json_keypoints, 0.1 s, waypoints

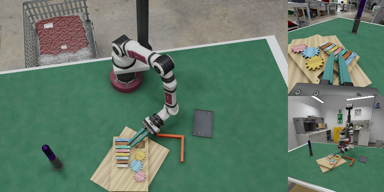R 393 -23 64, 44 -83 -34, -89 -46 -1, 9. Camera 978 -49 1504, -50 7 -87, 16 99 -1
{"arm": {"points": [340.3, 77.0, 104.6, 406.1, -16.0, 64.1, 380.1, -29.6, 63.8]}}

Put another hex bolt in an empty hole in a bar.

{"arm": {"points": [335.5, 117.4, 118.0, 397.3, 27.2, 64.9, 362.2, 12.4, 63.0]}}
